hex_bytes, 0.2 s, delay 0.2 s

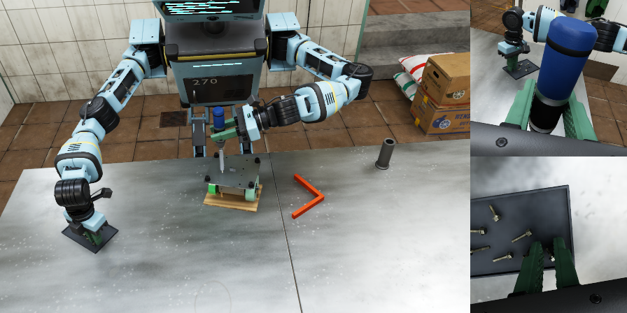R -444 931 667, 0 100 1, 90 0 -44, 14. L -77 674 837, -96 25 -10, -10 0 99, 31. Base. Camera 948, -2 67 74, 100 3 0

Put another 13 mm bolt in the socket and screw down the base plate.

8038058078117EC81BFFF800800800800800800FF0800800800
